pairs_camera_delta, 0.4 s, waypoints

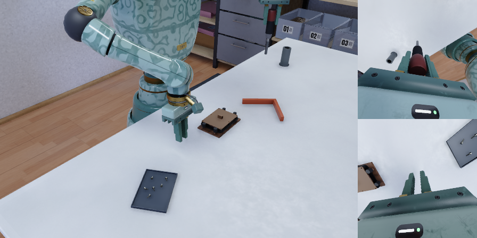R 8 52 1044, 6 86 51, -63 43 -65, 15. L 371 -396 1360, 0 83 55, -100 -2 3, 34. Base. Camera 1446, 0 -83 -55

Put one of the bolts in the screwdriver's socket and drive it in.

R: position x=+0 y=+0 z=+0 rotation rx=+0.1 ry=+0.1 rz=+0.0 | L: position x=+0 y=-1 z=-1 grip=-10 | base forward=+1 left=-101 turn_left=+0.0
